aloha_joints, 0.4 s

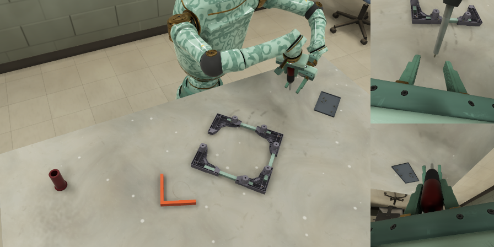R joints 110 22 -84 89 138 -93 -15, 512 11 255, -8 42 -90, -94 -33 -7, 32. L joints 73 54 -76 110 115 -47 151, 498 98 105, 14 -79 -60, -98 -17 0, 46. Torso joints 235. Base. Camera 1024 -966 1086, -51 42 -75, 63 78 0
[1.282, 0.951, -1.332, 1.928, 2.008, -0.823, 2.639, 0.41, 1.917, 0.377, -1.459, 1.550, 2.414, -1.621, -0.257, 0.29, 0.235, 0.000, 0.000, 0.000]

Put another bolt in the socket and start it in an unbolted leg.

[1.324, 0.999, -1.299, 1.901, 2.096, -0.976, 2.491, 0.41, 1.980, 0.399, -1.496, 1.460, 2.497, -1.726, -0.204, 0.00, 0.235, 0.000, 0.000, 0.000]
